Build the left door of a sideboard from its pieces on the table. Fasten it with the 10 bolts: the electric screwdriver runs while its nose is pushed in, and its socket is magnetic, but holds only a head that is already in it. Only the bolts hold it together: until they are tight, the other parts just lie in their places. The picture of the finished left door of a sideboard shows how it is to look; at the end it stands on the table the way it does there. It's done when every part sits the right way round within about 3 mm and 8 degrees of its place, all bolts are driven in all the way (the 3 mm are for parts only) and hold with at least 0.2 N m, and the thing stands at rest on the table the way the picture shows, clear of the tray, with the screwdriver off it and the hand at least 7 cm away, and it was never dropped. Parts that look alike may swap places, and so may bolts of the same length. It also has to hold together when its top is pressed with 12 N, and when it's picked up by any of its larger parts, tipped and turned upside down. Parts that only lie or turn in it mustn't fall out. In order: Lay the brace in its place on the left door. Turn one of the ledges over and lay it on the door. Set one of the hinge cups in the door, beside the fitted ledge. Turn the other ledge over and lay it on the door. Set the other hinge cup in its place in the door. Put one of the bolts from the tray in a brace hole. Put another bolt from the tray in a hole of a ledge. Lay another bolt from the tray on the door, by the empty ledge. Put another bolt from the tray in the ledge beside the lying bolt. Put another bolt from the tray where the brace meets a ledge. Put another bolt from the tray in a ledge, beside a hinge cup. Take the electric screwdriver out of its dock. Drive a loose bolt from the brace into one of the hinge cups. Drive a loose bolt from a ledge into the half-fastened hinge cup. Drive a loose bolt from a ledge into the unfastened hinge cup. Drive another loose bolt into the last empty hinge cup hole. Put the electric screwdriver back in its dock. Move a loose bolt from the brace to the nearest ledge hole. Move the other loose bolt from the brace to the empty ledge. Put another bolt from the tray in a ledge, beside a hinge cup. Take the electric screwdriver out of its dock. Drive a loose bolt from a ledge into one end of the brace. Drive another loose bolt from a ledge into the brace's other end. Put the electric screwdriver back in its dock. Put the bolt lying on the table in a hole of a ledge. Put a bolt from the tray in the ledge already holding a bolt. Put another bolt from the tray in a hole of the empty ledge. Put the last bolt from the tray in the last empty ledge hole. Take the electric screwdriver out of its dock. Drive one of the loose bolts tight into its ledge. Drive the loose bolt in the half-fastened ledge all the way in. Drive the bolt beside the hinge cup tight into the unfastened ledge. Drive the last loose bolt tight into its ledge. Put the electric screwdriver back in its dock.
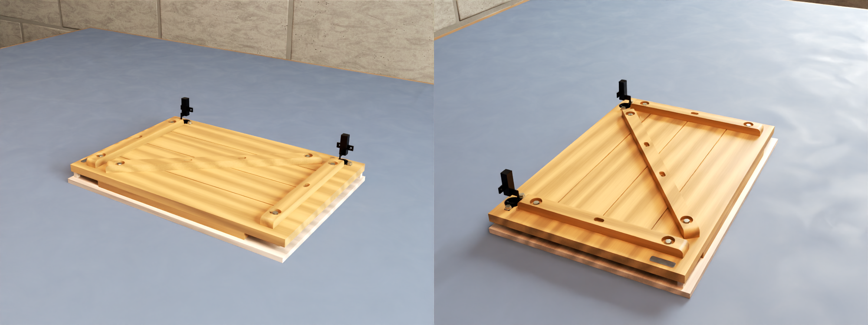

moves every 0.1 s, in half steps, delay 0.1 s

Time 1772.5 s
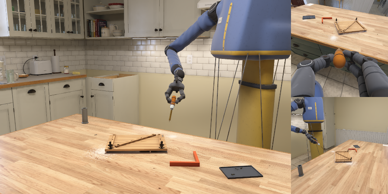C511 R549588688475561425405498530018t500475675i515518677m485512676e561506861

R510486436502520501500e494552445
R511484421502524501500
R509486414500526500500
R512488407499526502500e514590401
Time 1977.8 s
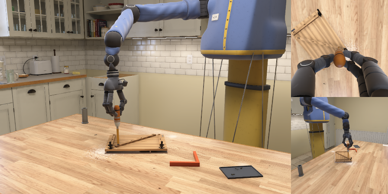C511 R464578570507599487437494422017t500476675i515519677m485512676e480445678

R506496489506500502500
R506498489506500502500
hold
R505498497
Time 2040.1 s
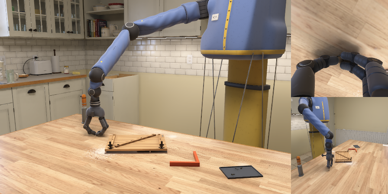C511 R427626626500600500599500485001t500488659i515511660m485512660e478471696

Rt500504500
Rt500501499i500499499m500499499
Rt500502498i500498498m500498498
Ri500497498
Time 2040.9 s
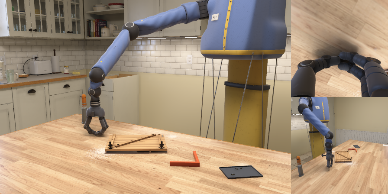C511 R427626626500600500599500485000t500490658i515509660m485506659e478470696

hold
R502492501i500497498
R503488503t500501500i500497499m500500501
R503484503i500498499
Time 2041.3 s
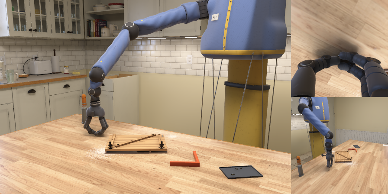C511 R427625626500600500599500485000t500490658i515509660m485506659e478470697

R503482503
R503484500i500498499
hold
R503496500
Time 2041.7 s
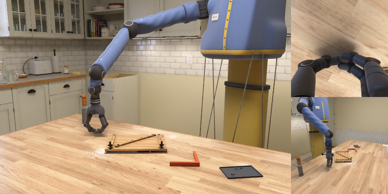C511 R427622626500600500599500485000t500490659i515508660m485506660e477468698

hold
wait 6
R503494500
R508484496
R513472493
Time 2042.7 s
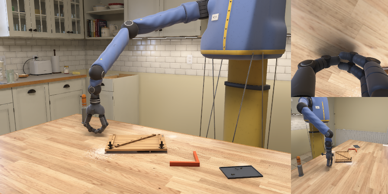C511 R427622626500600500599500485000t500490659i515508660m485506660e477468698

R520470488500492500500
R528478484500480500500
R534482481500462500500
R535482477501446498500
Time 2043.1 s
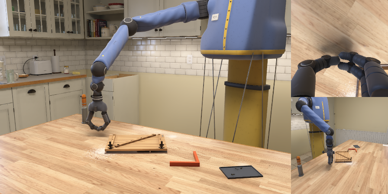C511 R431617623500600499600500496000t500490659i515508660m485506660e475463699

R540482473501440498500e506488474
R547486471502438501500
R550484471500436500500e504500485
R552480468500436500500
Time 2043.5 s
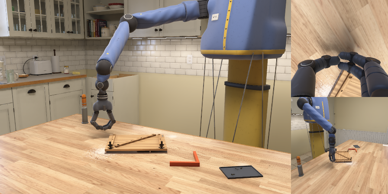C511 R440614617500600500591500542000t500490659i515508660m485506660e475458695

R551484472500438500500
R547482471500438500500e508496478
R540486476501440498500
R532492482501446498500e505504484
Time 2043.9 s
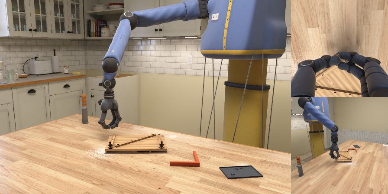C511 R450611611500600500565500576000t500490659i515508660m485506660e476455693

R525494485500462500500e503512493
R522494489500480500500
R519498490500492500500e508514491
R522510489
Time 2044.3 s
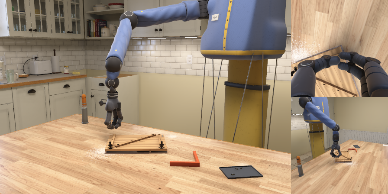C511 R455610607500600500540500592000t500490659i515508660m485506660e476454691

R513516493500500500500
R508520496
R504514501
hold
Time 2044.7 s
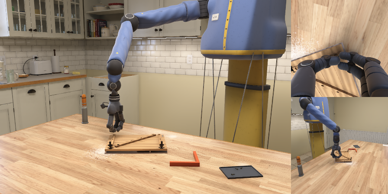C511 R458615606500600500539500592000t500490659i515508660m485506660e478458689

hold
hold
hold
hold
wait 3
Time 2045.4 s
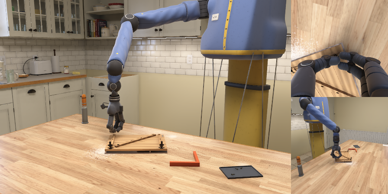C511 R458615606500600500539500592000t500490659i515508660m485506660e478459689

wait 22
R501500498
R503502497
R503504497
R503506500
hold
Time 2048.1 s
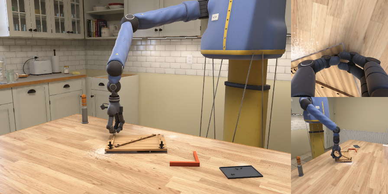C511 R458616606500600500539500592000t500490659i515508660m485506660e478459688

hold
hold
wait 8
R501498498
R500500497
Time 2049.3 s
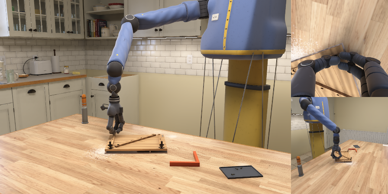C511 R458616606500600500539500592000t500490659i515508660m485506660e478460688

hold
hold
R503496500
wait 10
Ri500499500
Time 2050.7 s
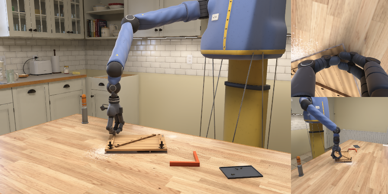C511 R457617606500600500539500592000t500490659i515508660m485506660e479460688

Rt500501500
Rt500499500i500501500m500501500
Rt500497500i500502500m500502500
Rt500496500i500504500m500504500
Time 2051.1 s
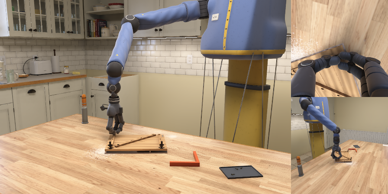C511 R457617606500600500539500592000t500490659i515509660m485506660e479460688

Rt500493500i500508500m500509500
hold
Rm500506501
hold
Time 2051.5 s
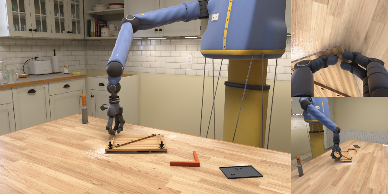C511 R457617606500600500539500592009t500483659i515516660m485514659e479460688

hold
Rm500501500
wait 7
R504490498
R507474498
R513462497
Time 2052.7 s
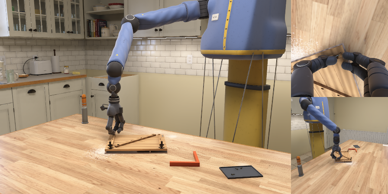C511 R458616605500600500539500592012t500482659i515517660m485516660e478460688

R518462497
R517472495
R511486496
hold
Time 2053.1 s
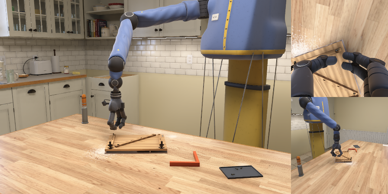C511 R460610605500600500539500592012t500482659i515517660m485516660e477455690

hold
hold
hold
hold
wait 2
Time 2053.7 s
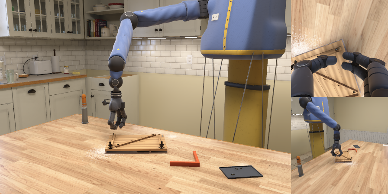C511 R460609605500600500539500592012t500482659i515517660m485516660e477455690

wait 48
B500500501
B500501508
B499504522
B498506537
B498508550
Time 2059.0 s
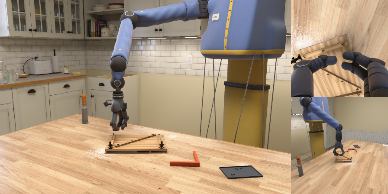C511 R466609595500600500534500594012t500482659i515517660m485516660e478455683

B498510560
B497511567
B497511569
B497510567
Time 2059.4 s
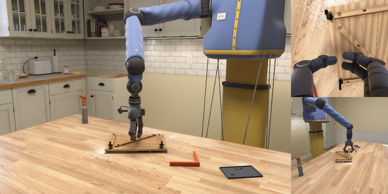C511 R488609563500600500519500598012t500482659i515517660m485516660e486455650

B497509562
B498508552
B499507539
B499504524
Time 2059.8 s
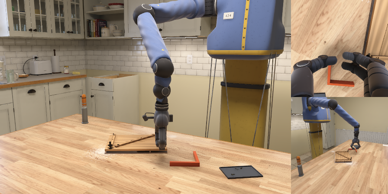C511 R521609530500600500499500600012t500482659i515517660m485516660e501455617

hold
hold
hold
hold
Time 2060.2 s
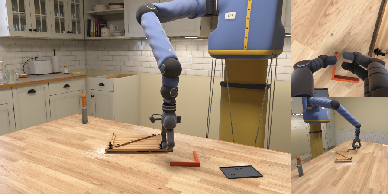C511 R526609526500600500496500600012t500482659i515517660m485516660e505455610

hold
hold
hold
hold
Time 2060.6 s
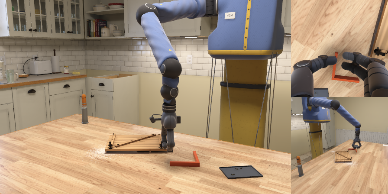C511 R526609526500600500496500600012t500482659i515517660m485516660e505455610

hold
hold
hold
hold
hold
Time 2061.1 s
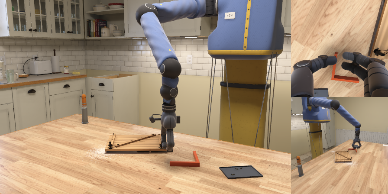C511 R526609526500600500496500600012t500482659i515517660m485516660e505455610

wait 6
R509494500
R518488500
R526488499500510500500
R530492497500528500500
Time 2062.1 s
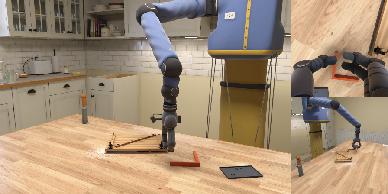C511 R528608526500600500496500600012t500482659i515517660m485516660e505455610

R535498494500544500500
R537502493500558500500
R539504494500566500500
R541502493501568502500
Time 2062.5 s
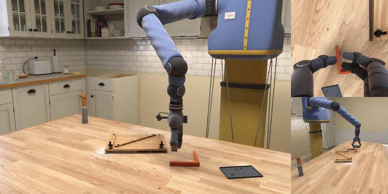C511 R535608525500600500527500596012t500482659i515517660m485516660e506459610

R546502493501566502500
R550504494500566500500e522536491
R552506493500568500500
R551506491500568500500
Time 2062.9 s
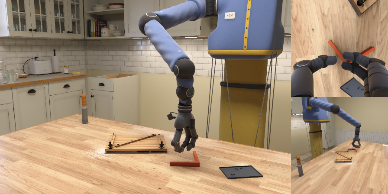C511 R544609523500600501572499570012t500482659i515517660m485516660e509467610

R551508495500566500500
R551508495500566500500
R552508493500568500500
R552508493501568502500
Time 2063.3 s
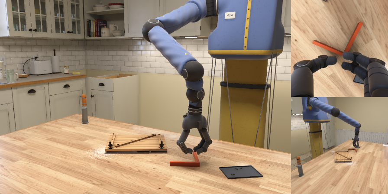C511 R554611521501600500597499525012t500482659i515517660m485516660e514476609

R554506492501566502500
R555506494500566500500e531534490
R555506494498568501500
R554504492500568500500
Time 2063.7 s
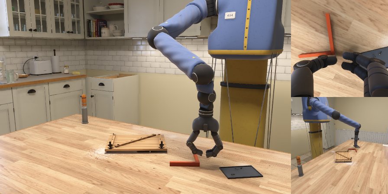C511 R566614520501600501596500473012t500482659i515517660m485516660e520485608

R554504492500568500500
R552506493501568502500
R554506492500566500500
R552506493498566501500
